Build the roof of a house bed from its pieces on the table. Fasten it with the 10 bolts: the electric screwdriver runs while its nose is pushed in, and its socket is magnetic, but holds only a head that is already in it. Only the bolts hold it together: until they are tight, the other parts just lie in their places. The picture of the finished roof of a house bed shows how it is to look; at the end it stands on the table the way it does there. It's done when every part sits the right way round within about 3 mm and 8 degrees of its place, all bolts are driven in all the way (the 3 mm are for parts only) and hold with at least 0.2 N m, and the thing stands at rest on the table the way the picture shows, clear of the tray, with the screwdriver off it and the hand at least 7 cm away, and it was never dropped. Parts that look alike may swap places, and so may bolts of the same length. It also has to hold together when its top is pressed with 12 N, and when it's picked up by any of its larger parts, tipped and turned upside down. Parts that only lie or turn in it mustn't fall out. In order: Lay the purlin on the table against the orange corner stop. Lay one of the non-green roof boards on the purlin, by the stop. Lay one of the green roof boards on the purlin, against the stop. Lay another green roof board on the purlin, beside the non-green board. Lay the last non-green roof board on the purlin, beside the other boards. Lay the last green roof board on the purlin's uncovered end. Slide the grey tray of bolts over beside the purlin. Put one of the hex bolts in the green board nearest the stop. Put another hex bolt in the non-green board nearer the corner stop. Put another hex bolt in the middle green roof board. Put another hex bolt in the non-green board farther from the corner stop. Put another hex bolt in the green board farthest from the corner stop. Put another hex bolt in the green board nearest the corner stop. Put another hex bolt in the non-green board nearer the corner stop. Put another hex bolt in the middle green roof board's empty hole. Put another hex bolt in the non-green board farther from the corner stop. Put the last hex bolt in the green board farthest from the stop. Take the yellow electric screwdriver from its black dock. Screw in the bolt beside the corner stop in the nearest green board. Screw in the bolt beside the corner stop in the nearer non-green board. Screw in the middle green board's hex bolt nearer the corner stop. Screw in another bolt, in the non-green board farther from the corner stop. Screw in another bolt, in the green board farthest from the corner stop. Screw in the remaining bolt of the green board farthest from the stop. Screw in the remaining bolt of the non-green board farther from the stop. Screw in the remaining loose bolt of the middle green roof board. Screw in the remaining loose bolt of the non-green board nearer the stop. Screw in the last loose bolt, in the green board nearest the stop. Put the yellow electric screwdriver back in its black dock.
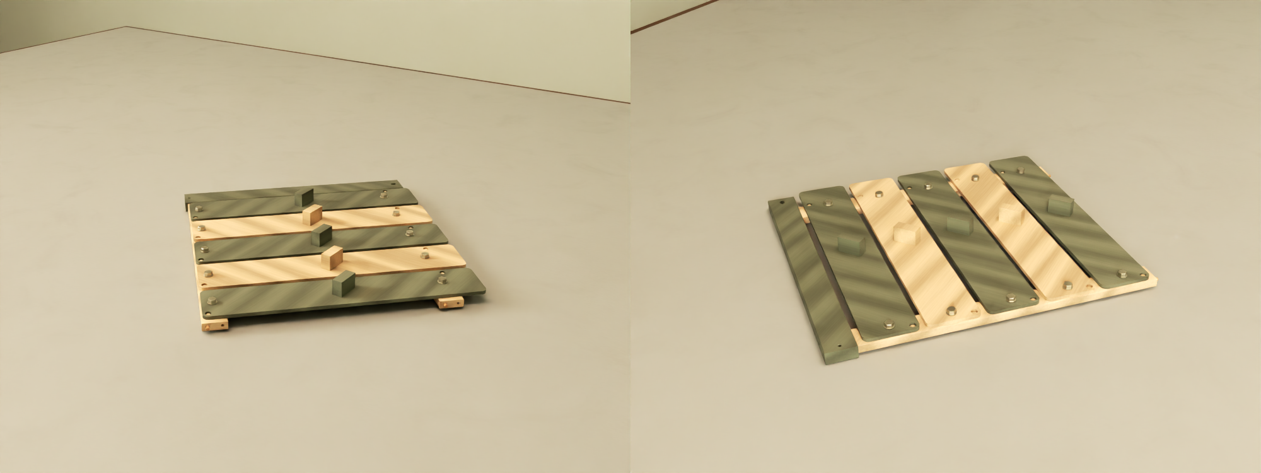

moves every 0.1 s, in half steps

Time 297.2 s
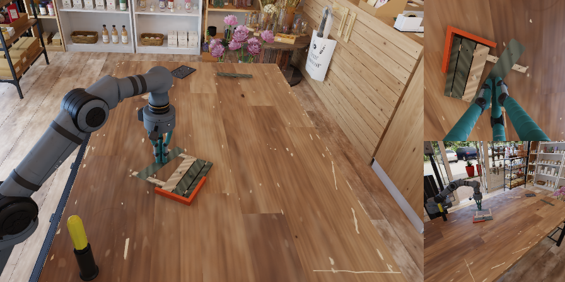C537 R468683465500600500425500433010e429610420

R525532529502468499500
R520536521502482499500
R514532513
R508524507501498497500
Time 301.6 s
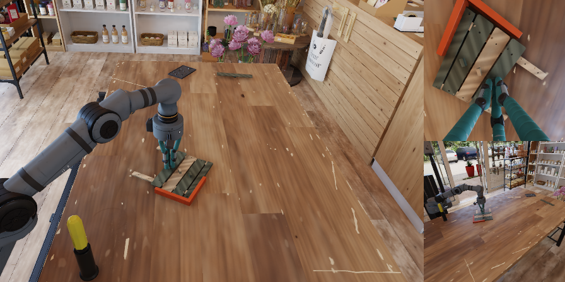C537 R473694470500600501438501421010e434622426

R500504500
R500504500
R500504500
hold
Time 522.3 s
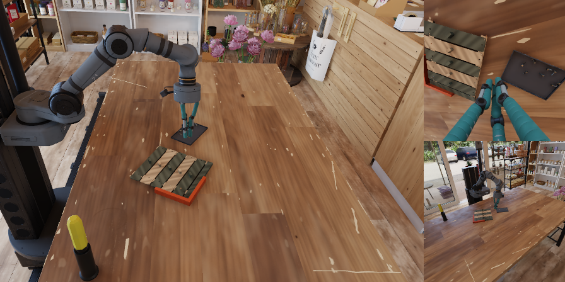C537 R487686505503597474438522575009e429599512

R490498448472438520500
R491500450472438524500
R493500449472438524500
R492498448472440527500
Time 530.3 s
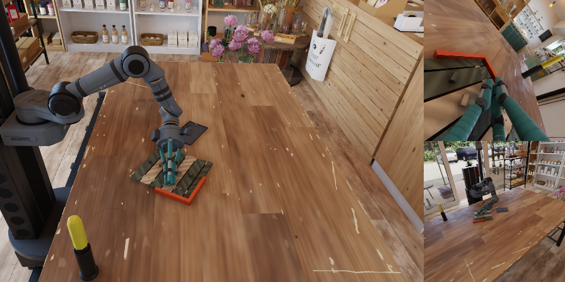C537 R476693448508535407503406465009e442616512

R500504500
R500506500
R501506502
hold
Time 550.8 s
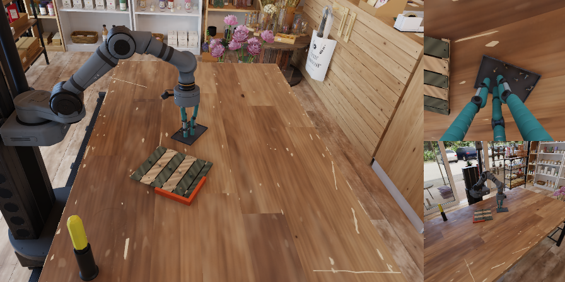C537 R487695523504600493445508583021e431601514

hold
R500504500
R503504501
R508504498
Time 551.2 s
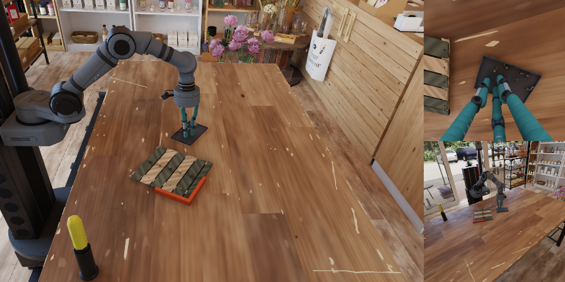C537 R487695523504600493445508583021e431601514

R514506497
R516506496499500498500
R513504495
R507502496
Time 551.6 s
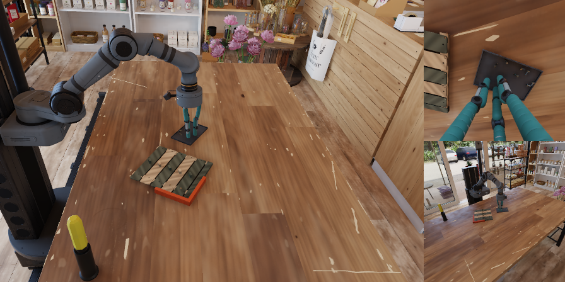C537 R490695522505600493445508583021e432602514

R504500498
R502494499
R500488500
R500484500
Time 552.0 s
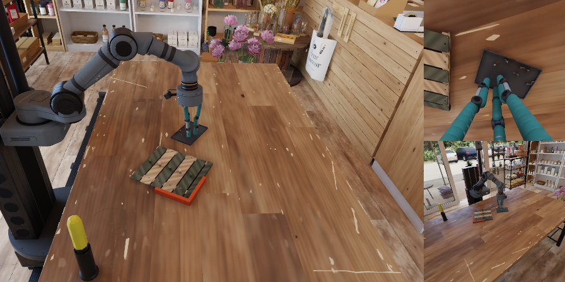C537 R490694522505600493445509583021e432602514

R500484500
R501488502
R501492502
hold
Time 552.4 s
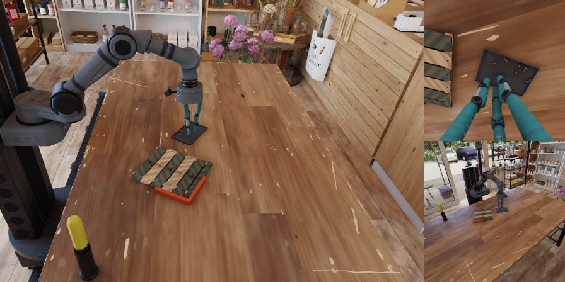C537 R490691522505600493445509583021e431601514

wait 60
R500500500500500500495
R496502505504498503500
R490504515506494506500
R489504517507494505500
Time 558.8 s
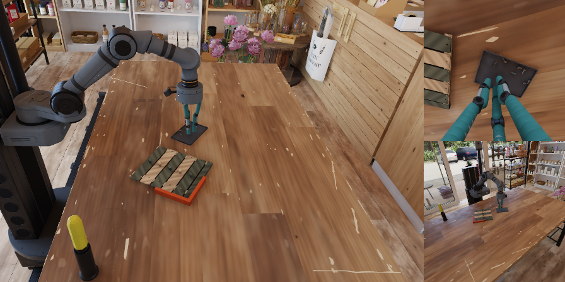C537 R489692523503600495443506582016e432601514

R489504517506494503500
R492504511505494504500
R496502509
R498502505503498501500
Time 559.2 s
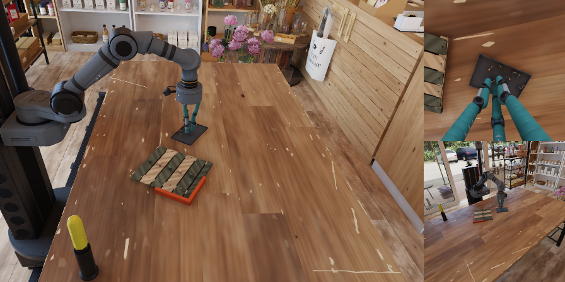C537 R488692526501600499440501580016e432602515

R496502505
R497502504501500502500
R499502503501500502500
hold
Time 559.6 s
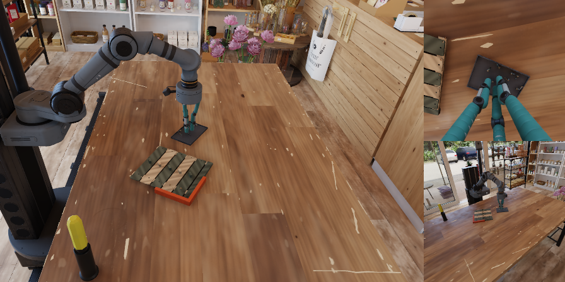C537 R487693527500600500439500580016e432602515

R498500501
hold
hold
hold
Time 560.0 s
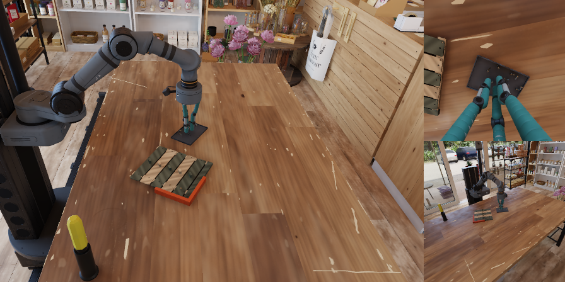C537 R487693527500600500440500580016e432602515

hold
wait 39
R500510500500502500500
R500520500500504500500
R500520500
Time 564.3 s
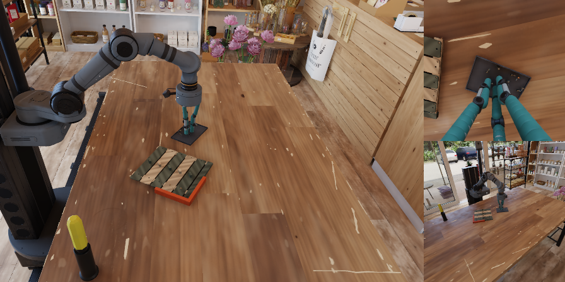C537 R487696527500600500441500581016e433603515

R500514500500502500500
R500508500
R500506500
hold
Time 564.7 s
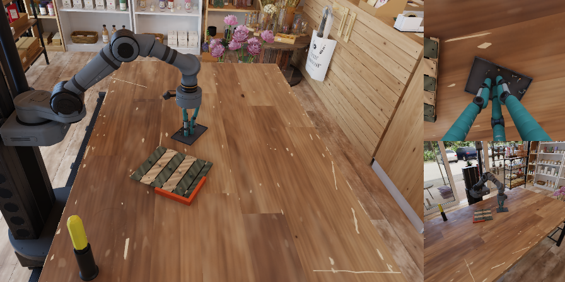C537 R487697527500600500442500581016e433603515

R499502498
hold
hold
hold
R497502499500500500492
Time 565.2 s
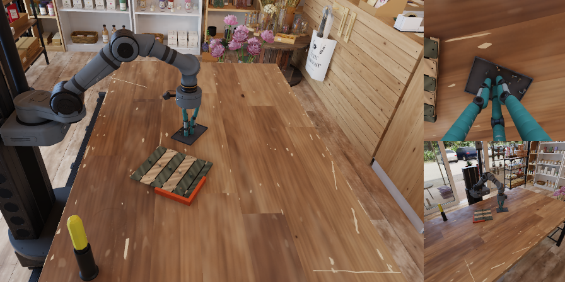C537 R487697527500600500441500581016e433603515

hold
hold
R501500502
hold
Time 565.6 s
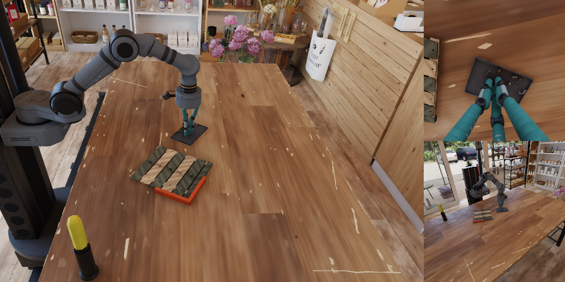C537 R487698527500600500441500581009e433603515

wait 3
R502498499
R502492499
R501490497
R500486500
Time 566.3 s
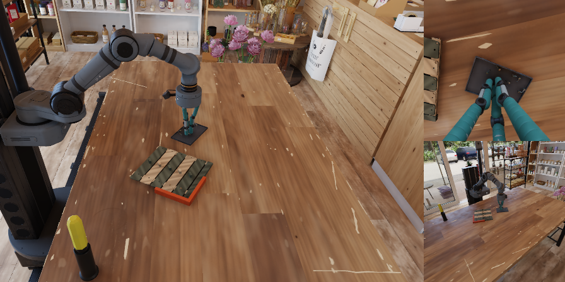C537 R487696527500600500441500581009e433603514

R500484500
R501486502
R500488500
R500492500
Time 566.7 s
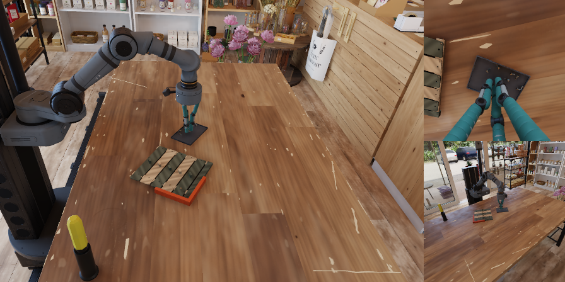C537 R487693527500600500441500581009e432602514

R502496499
R502498499
hold
hold
hold
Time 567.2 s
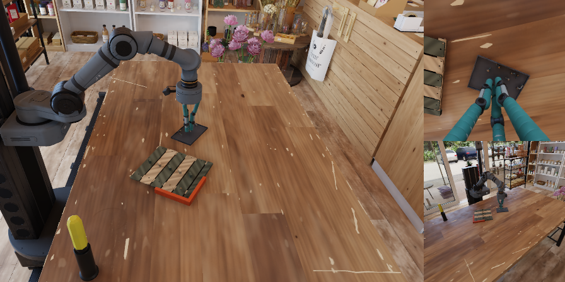C537 R487692527500600500441500581009e432602514

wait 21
R500494500
R498480496502502499500
R496468484506510494500
R489464458514528483500
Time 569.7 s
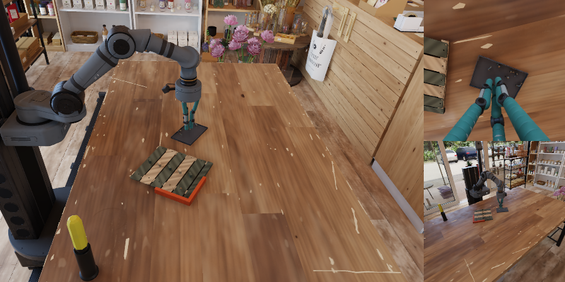C537 R487688526502600502444500583009e430599512

R481472435521540477500
R478484423529546475500
R480496422535550476500
R479502420538550477500
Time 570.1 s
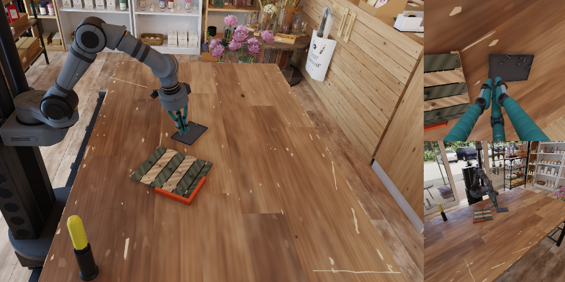C537 R483685510524595518475489596009e412588494

R477502417539548479500
R478500414542546481500
R479500416546544484500
R476500415549542485500e447522404
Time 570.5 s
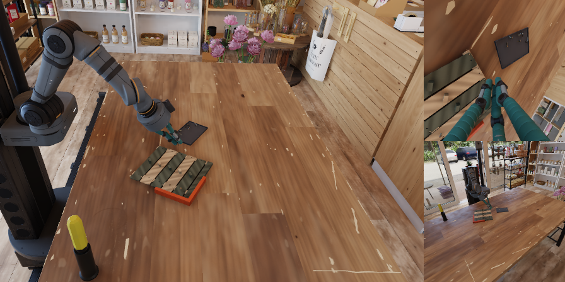C537 R478685492546582533506460591009e398587475

R474496416551538485500
R473490417554536486500
R477490417557534487500
R477494417560530488500
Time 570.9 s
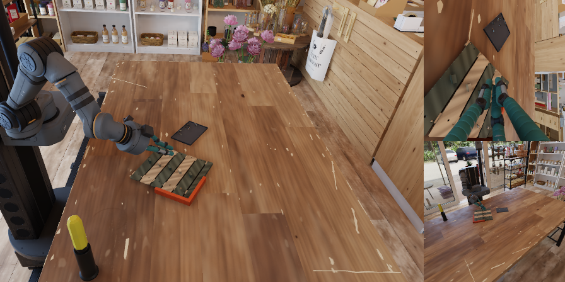C537 R472684474565561546523427564009e390594456

R476496415560528490500
R475498418560524492500
R476504427554518495500
R482520442543512495500
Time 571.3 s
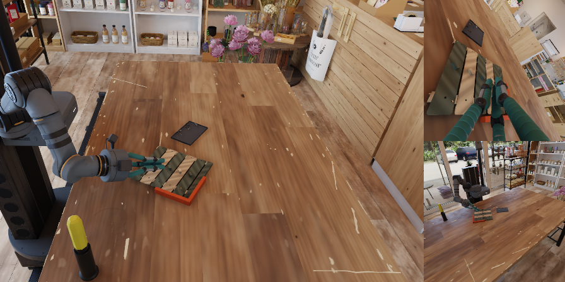C537 R466684456577535554527406522009e387607436

R489532463528506496500
R498536483513502499500
R502530495504502500500
R503520501
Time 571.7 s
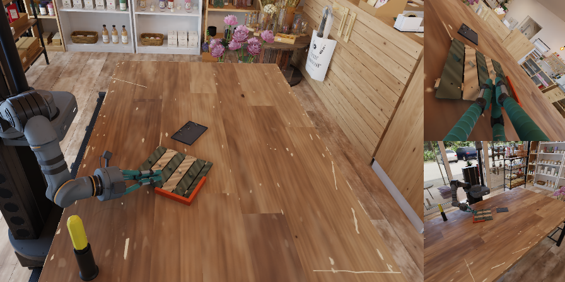C537 R465691450579526556526404508009e388619428

R501512502500500500500
R500506500
R500504500
hold
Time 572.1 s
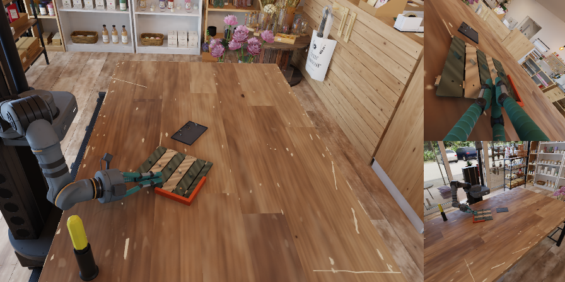C537 R465692450579526556526404508009e389620428

R500502500
hold
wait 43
R500502500
R500504500
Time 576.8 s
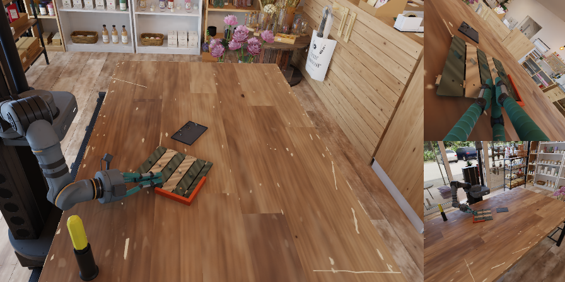C537 R465693450579526556526404508009e389620428

R499506498
R500504500
R500502500
R501502502
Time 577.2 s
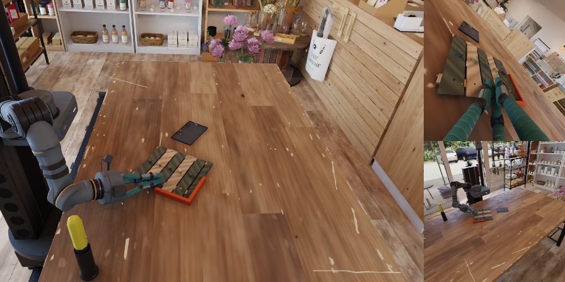C537 R465694450579526556526404508009e389621427

R500504500
hold
R500502500
hold
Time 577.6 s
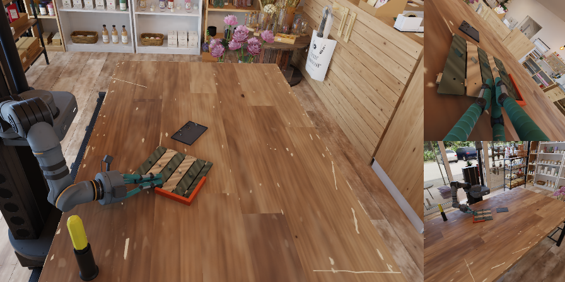C537 R465694451579526556526404508009e389622427

hold
R500500500500500500506
hold
hold
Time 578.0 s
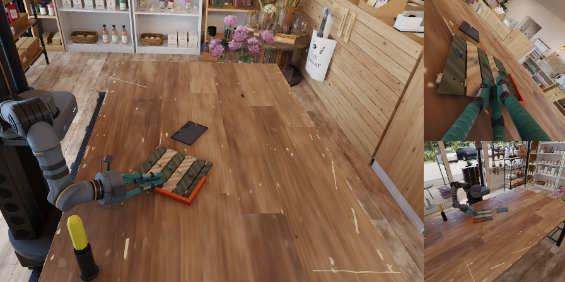C537 R465694451579526556526404508015e389622427

R500500500
R500498500
R500496500
R500498500
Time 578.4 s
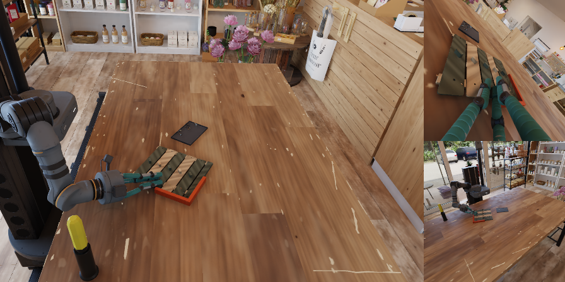C537 R465694451579526556526404508015e389621427

hold
hold
hold
hold
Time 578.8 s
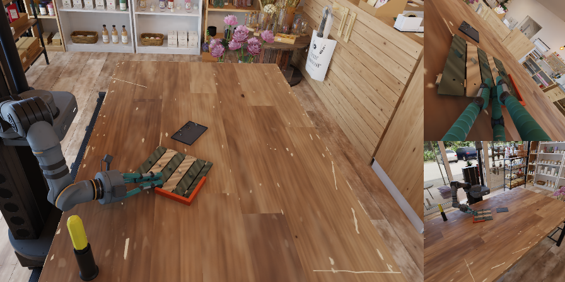C537 R465694451579526556526404508015e389621427

hold
hold
hold
hold
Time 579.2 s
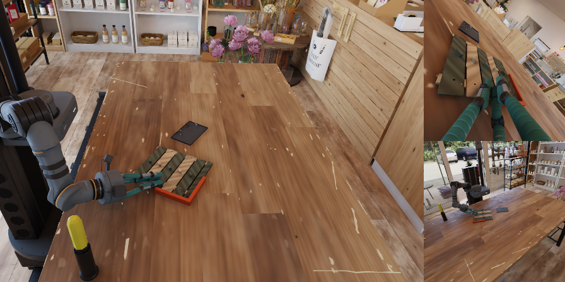C537 R465694451579526556526404508015e389621427

hold
hold
hold
hold
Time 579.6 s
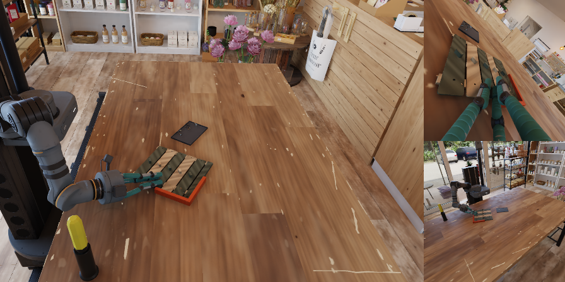C537 R465694451579526556526404508015e389621427

hold
hold
hold
hold
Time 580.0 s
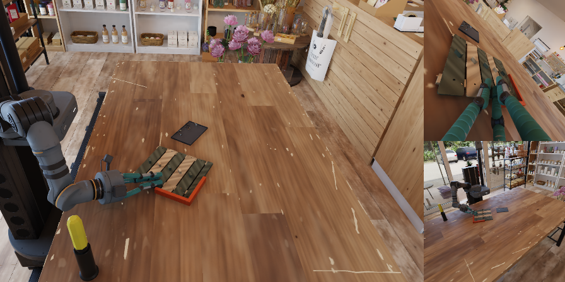C537 R465694451579526556526404508015e389621427

hold
hold
hold
hold
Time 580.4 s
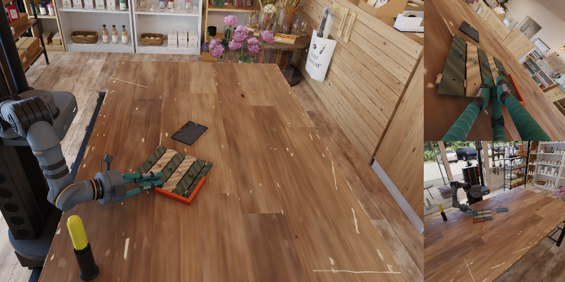C537 R465694451579526556526404508015e389621427

hold
hold
hold
hold
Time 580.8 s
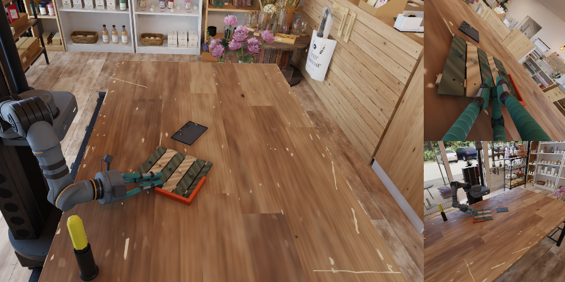C537 R465694451579526556526404508015e389621427

hold
hold
hold
hold
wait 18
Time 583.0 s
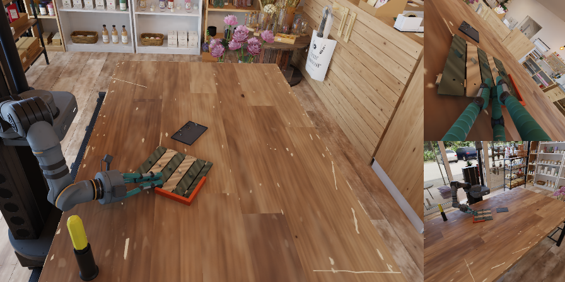C537 R465694451579526556526404508015e389621427

R500490500
R499476498
R502464504502500504500
R506456511503502510500
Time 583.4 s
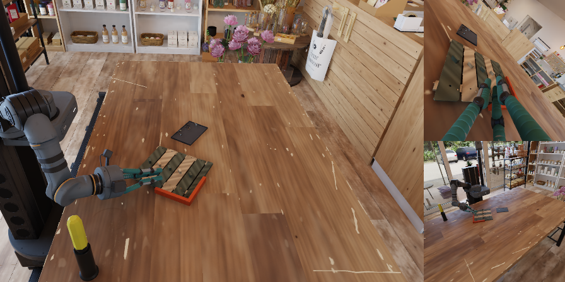C537 R465688451579527556528404507015e388617429

R511462533505506525500
R513478557506510540500
R516492571508514548500
R517500573508518552500
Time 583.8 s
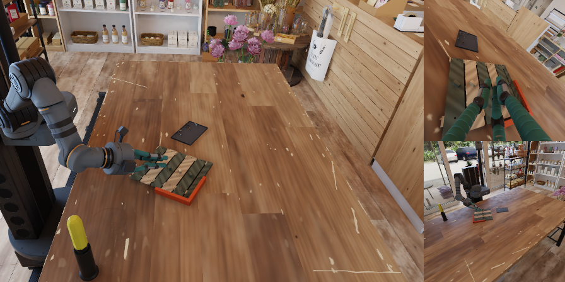C537 R468683464572548551556417499015e389600443

R516504571506522552500
R516504571505524550500
R517504573505526550500
R519506572502528549500
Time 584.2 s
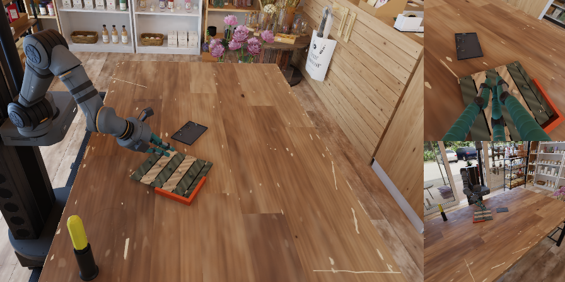C537 R472684480557571541582445483015e393589462

R517506573501530547500
R513504570499532544500e536478594
R512502568496534543500e544482606
R517504573494534542500
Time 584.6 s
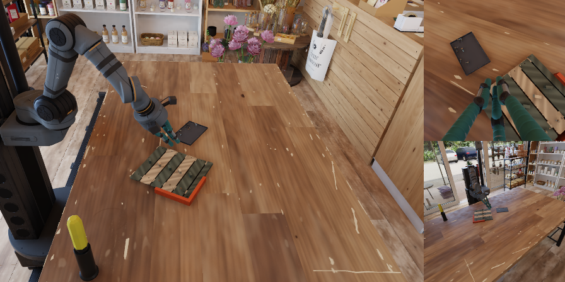C537 R476685496539588528588473462015e400584483

R517506573491536542500
R514504572488538541500
R514504572485540540500
R513506570483542539500
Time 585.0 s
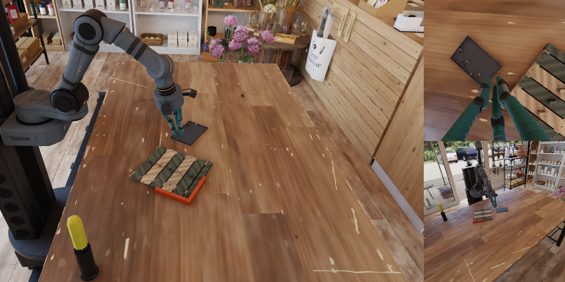C537 R479685512517598513579494439015e412585503

R513512561482538533500
R508522548484530525500
R504526532489522517500
R505524518494512510500
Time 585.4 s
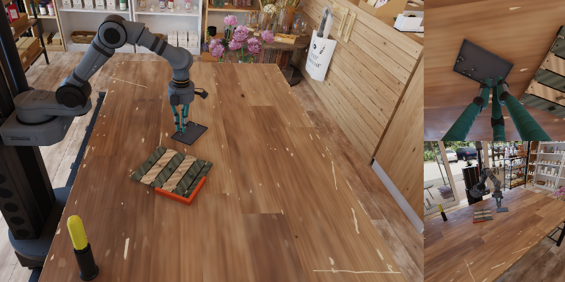C537 R481689522501600501565500424015e425593516

R502520508497504504500
R499514503
R498508501
hold
